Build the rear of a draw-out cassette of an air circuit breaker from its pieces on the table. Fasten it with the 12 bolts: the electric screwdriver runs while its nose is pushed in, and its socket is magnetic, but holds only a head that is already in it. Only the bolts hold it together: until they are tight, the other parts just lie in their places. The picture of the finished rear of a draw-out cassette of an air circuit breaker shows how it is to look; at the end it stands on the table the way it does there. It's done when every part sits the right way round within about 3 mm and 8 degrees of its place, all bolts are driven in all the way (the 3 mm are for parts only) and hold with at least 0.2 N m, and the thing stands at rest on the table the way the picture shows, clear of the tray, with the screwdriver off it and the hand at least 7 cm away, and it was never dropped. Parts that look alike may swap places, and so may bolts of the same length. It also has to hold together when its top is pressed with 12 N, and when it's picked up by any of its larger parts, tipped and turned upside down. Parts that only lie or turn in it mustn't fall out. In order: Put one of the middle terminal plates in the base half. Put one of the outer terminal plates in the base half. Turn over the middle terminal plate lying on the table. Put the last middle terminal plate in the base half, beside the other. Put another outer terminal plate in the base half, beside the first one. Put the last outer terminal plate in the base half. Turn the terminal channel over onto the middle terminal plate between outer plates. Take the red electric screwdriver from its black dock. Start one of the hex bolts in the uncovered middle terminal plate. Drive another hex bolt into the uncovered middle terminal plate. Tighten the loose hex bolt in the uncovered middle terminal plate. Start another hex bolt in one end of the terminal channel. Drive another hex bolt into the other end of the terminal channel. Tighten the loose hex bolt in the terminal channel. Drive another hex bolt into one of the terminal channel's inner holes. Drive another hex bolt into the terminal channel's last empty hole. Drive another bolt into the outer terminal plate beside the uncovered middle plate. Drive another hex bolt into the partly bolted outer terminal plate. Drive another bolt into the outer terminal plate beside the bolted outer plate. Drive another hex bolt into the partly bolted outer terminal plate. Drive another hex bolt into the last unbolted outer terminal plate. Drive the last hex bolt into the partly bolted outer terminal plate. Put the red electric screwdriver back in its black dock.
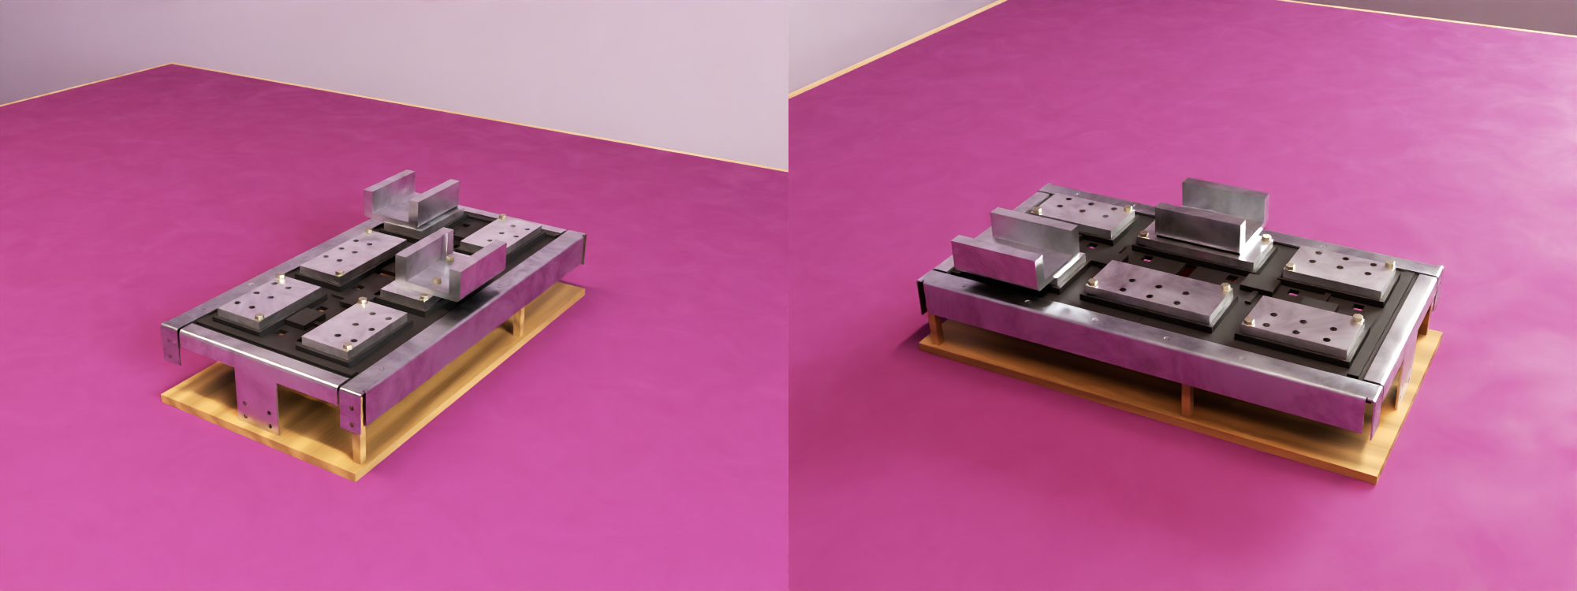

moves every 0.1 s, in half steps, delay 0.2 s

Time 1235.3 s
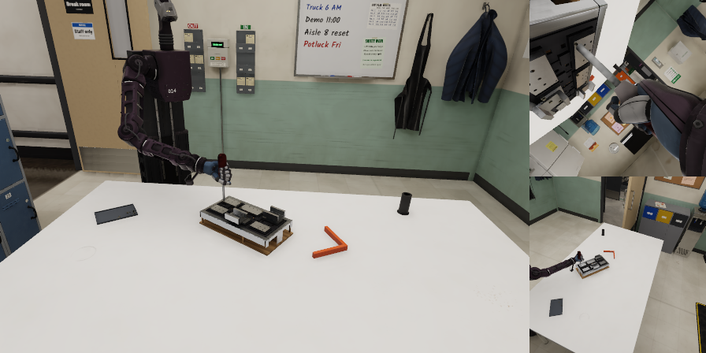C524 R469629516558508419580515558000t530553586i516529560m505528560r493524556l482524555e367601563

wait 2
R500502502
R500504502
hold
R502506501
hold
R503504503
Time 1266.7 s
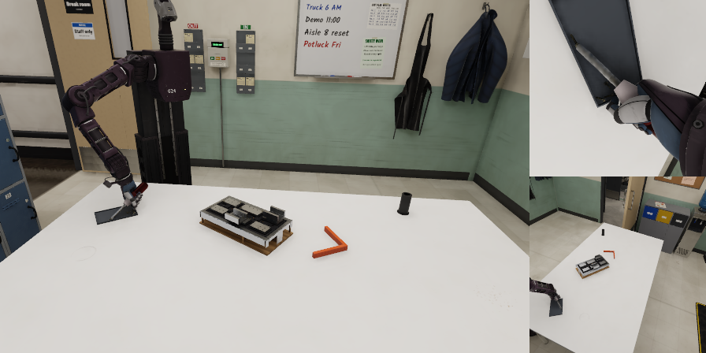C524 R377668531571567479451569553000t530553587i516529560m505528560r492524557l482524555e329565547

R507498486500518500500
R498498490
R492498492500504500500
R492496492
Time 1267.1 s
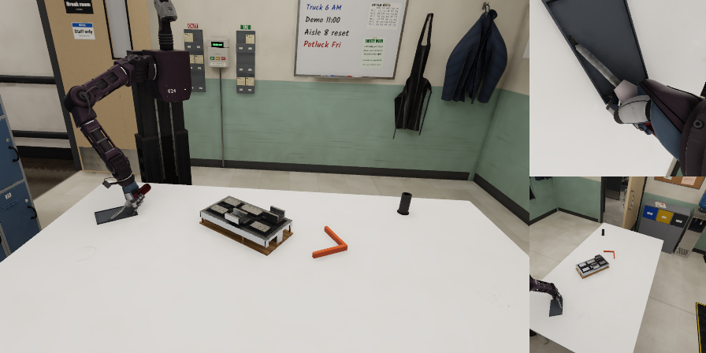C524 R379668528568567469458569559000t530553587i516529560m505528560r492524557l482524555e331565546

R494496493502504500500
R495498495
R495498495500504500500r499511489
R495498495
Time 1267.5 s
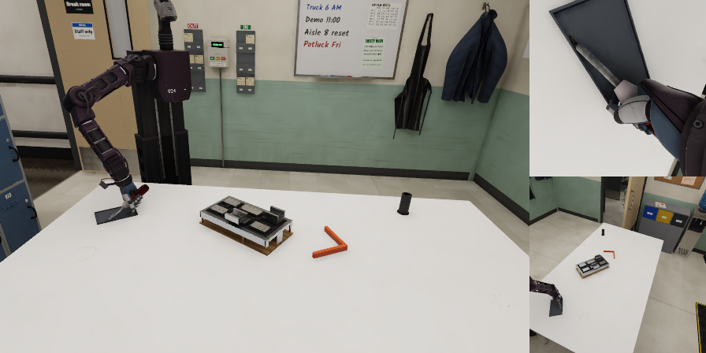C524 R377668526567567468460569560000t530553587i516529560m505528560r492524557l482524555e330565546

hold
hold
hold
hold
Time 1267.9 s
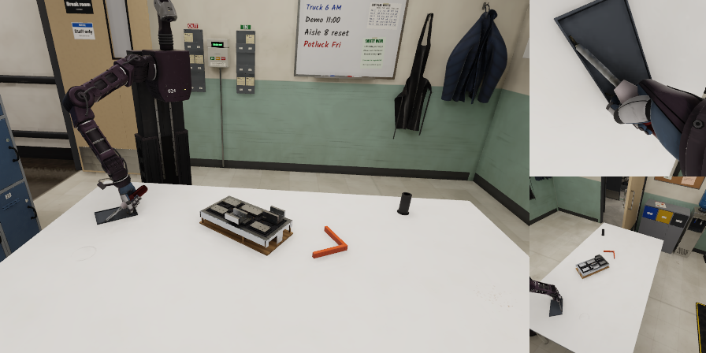C524 R376668524567567467461570560000t530553587i516529560m505528560r493524557l482524555e329565547

hold
Rl499510481
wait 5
Rl500511482
hold
hold
hold
Rm499511490
hold
R500496502
R498496500
R492498502500496500500
R487498505500492500500
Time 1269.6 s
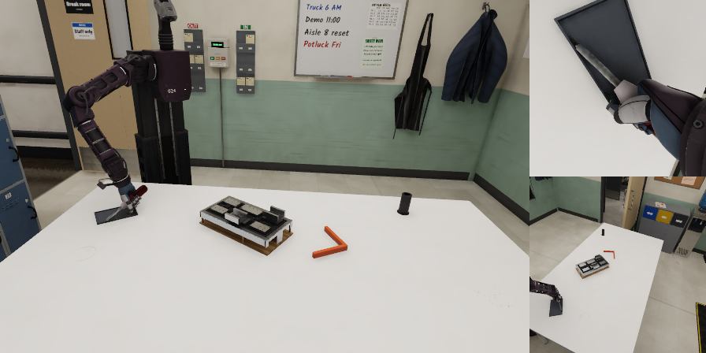C524 R376668524567567467461570560000t530553586i516529560m504528560r493524557l482524555e329565547

R485498508500490500500
R487498507502490500500
R489498507502490500500
R489498505500490500500
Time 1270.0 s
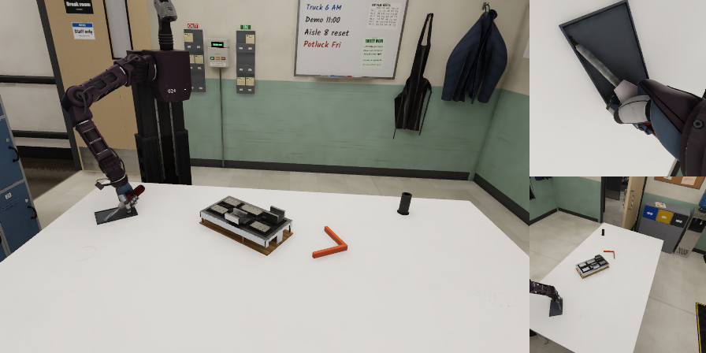C524 R374668525569566470458570558000t530553586i516529560m504528560r493524557l482524555e328565547

R487500505500490500500
R489500507500492500500
R493500506502494500500
Rl499510482
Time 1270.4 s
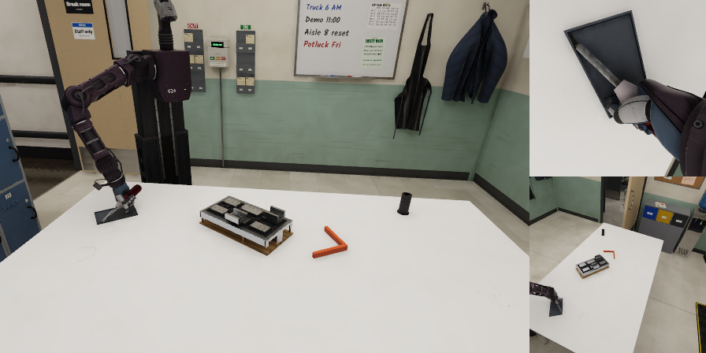C524 R371668525570566475454570554000t530553587i516529560m504528560r493524557l482524555e326565548

Rm500510490
hold
R501498504502500500500
hold
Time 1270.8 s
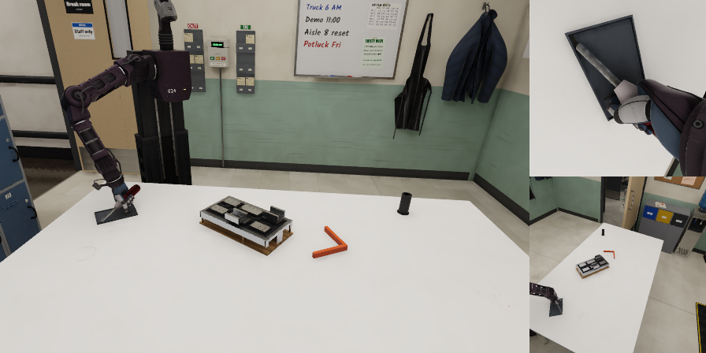C524 R370668526571567476452570554000t530553587i516529560m504527560r493524557l482524555e326565548

hold
Rr499511488
hold
hold
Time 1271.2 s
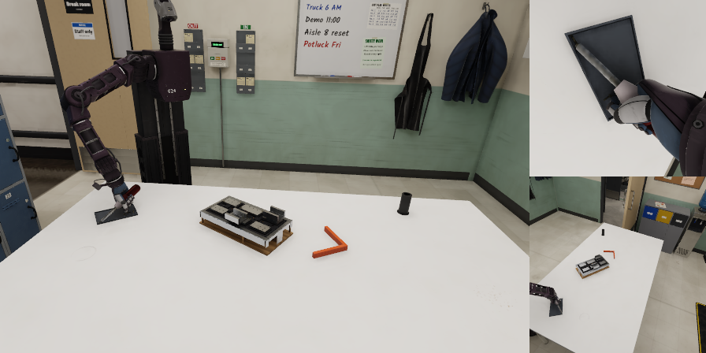C524 R370668526571567477452569554000t530553587i516529560m505527560r493524556l482524555e326565548

hold
hold
hold
Rr498511489
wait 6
Rl500511483
R502498501502502500500m500511490
R507498494502510500500r499511489
R513500487502520500500
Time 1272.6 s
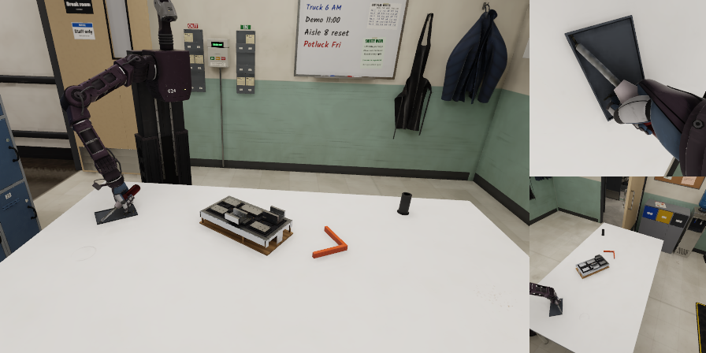C524 R370668526571567476452569554000t530553587i516529560m505527560r492524556l482524555e326565548

R516498482502526500500
R516498480502526500500
R511498485500520498500l499510482
R505498495499510496500
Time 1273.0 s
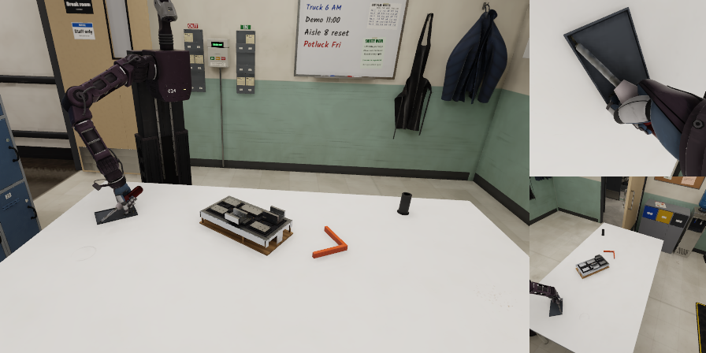C524 R373668522566567467460569560000t530553586i516529560m505528560r493524556l482524555e328566548

R502496501499504496500
R503498505499502496500
R503498505495504495500
R503498503490506492500
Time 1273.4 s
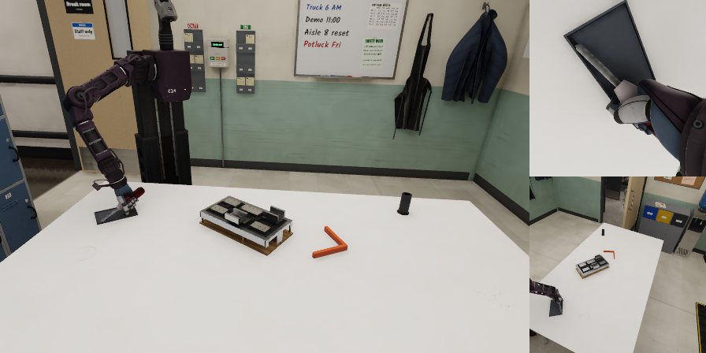C524 R374668521564566462465570562000t530553586i516529560m505528560r493524556l482524555e329566547

R504496501490506492500
R502496501492504494500
R502498501495502495500
R500500502495502497500
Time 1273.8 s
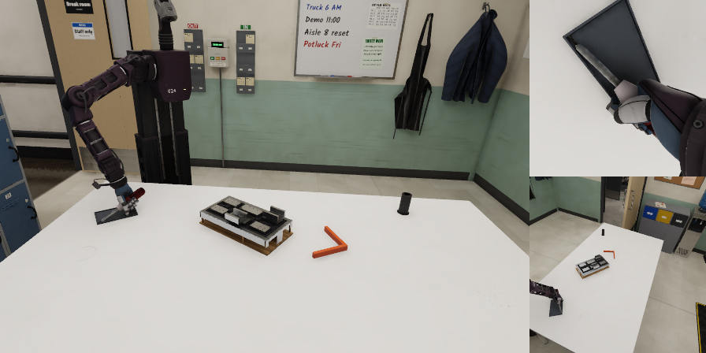C524 R374668520565561455469575558000t530553586i516529560m505528560r493524556l482524555e328565547

R501498504495502497500
R503496505
R503496505495502495500r499512490
R503498505490506492500
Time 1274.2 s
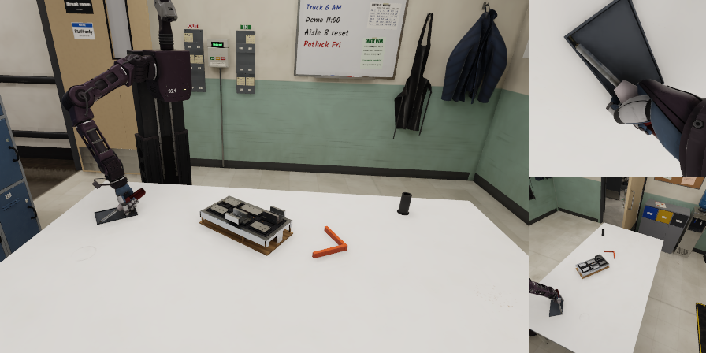C524 R374668519565558452472578556000t530553586i516529560m505528560r493524556l482524555e329565547

R503496503490506492500
R501496504492504494500
R499500504493502496500r499511489
R499500504493502497500
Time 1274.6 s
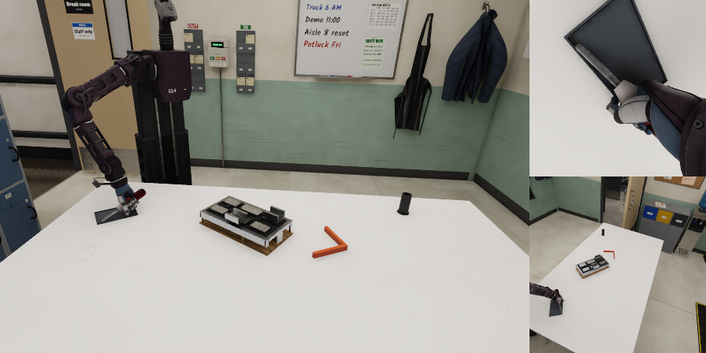C524 R374667519565553446476582552000t530553586i516529560m505528560r493525557l482524555e326566548

R501500506
R503498505498502499500
R503498505493504496500
R503500503488504493500
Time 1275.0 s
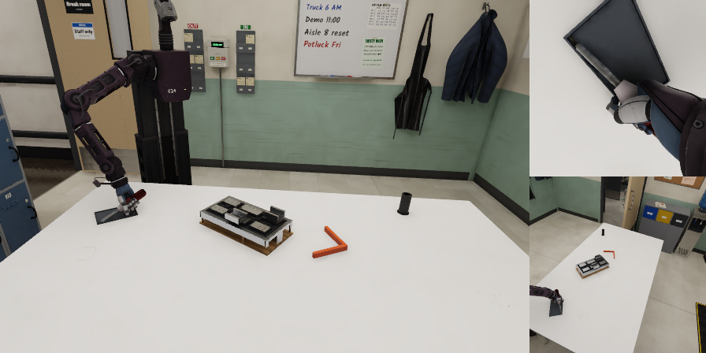C524 R374668519565550443478584549000t530553586i516529560m505528560r493524557l482524555e323569552

R500498502490504492500
R500498500492504494500
R500498500494504493500
R498500500497504495500r498511489
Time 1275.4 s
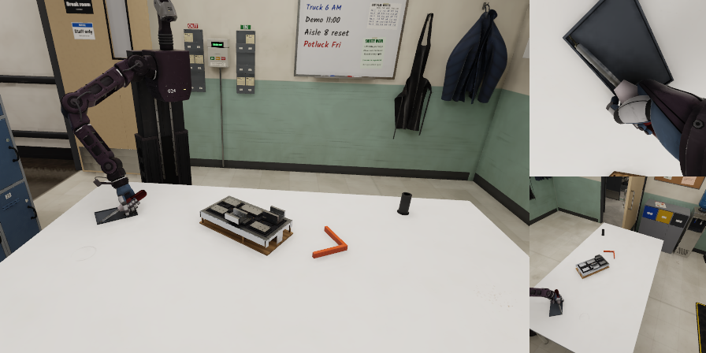C524 R374667518566543438482588543000t530553586i516529560m505528560r493524557l482524555e319573556

R500500502499502496500
R503500503499502496500
R503500503495502495500
R503500503490504492500
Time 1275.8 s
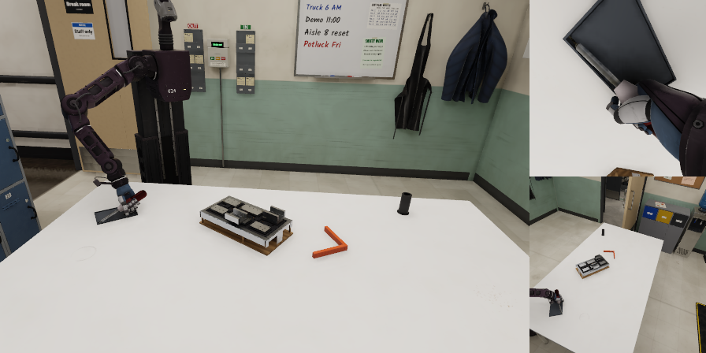C524 R374667518565540436485590541000t530553586i516529560m505528560r492524557l482524555e317575558

R502498501489506490500
R500498500492506492500
R498498499496504493500
R498498499496502493500
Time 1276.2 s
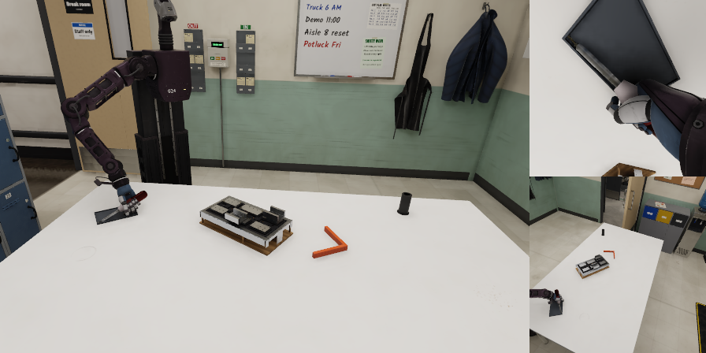C524 R375667518565533431490593535000t530553586i516529560m505528560r492524557l482524555e315579563

R500498498496502493500
R500500498496502493500m499510490
R500500500499502494500
hold
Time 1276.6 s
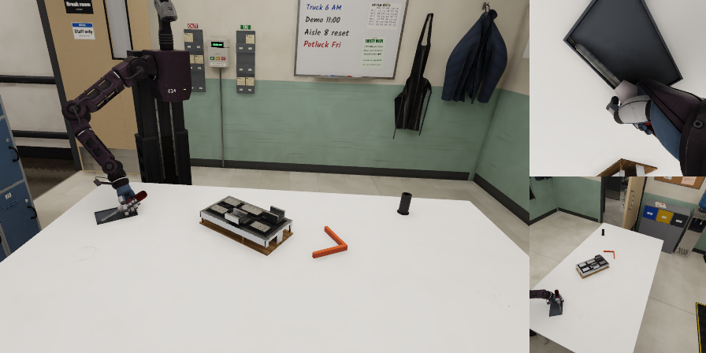C524 R374666517564528429493595532000t530553586i516529560m505528560r492524557l482524555e313582567

R500502500
hold
Rr499511488e493532541
hold
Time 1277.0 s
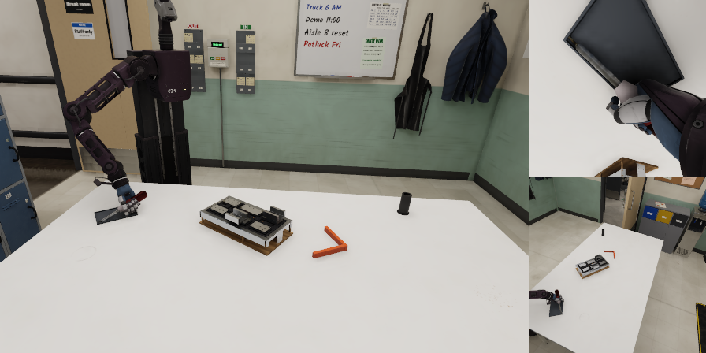C524 R374666517564527428494595531000t530553586i516529560m504528560r492524557l482524555e312584569

hold
hold
hold
hold
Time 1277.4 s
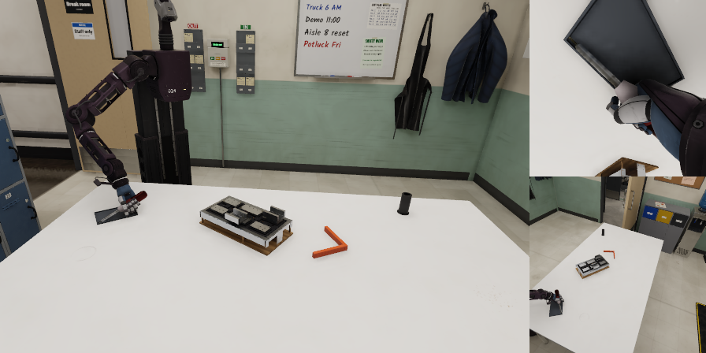C524 R374666517564527428494595531000t530553586i516529560m504527560r493524556l482524555e312588575

Rr499511489
Rm500511490
Ri502510487
hold
hold
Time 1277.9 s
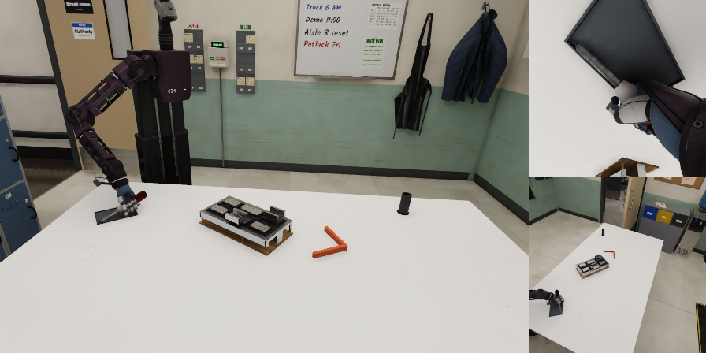C524 R374666517564527428494595530000t530553586i517529560m504528560r493524556l482524555e311588575

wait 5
R502500500501504494500
R504496493500512492500
R504496489498516490500i501510487
R502498491498512490500
R500502498498506492500
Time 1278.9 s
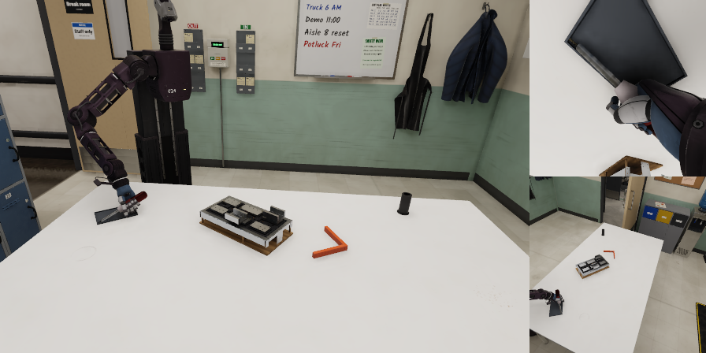C524 R374666516561525425498595530000t530553586i517529560m505528560r493524556l482524555e312590577

R502502501499502494500
R503500503497502495500
R503500503492504492500m500510490
R502500501489504488500
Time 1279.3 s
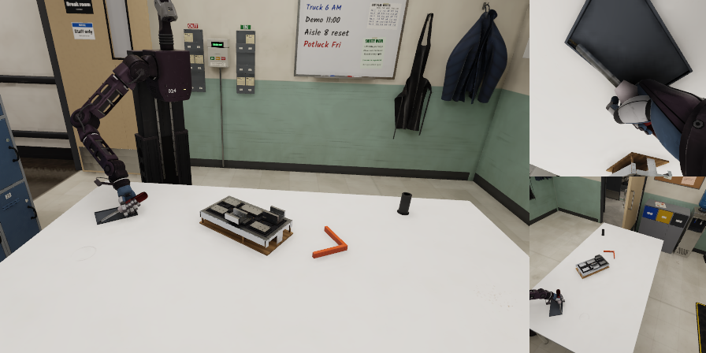C524 R374665515558521422501596527000t530553586i516529560m505528560r493524556l482524555e312593580

R500498502491504490500
R500498500494504491500
R500500498496504491500
R498500499496502491500
